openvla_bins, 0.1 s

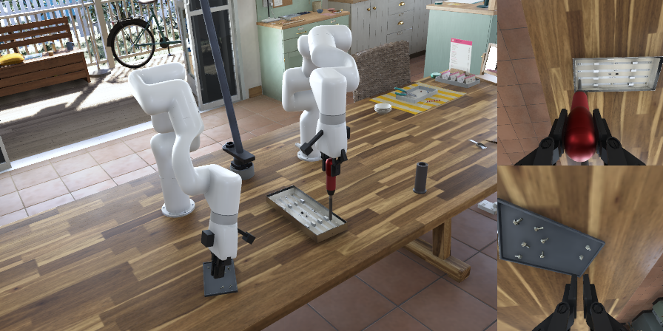R -87 293 1301, -12 96 26, 53 29 -80, 8. L 253 1 1404, 6 89 45, -48 -37 80, 35. Camera 920, -8 -88 -46

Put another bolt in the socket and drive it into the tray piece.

128 130 128 128 128 128 26 129 134 130 128 128 128 0
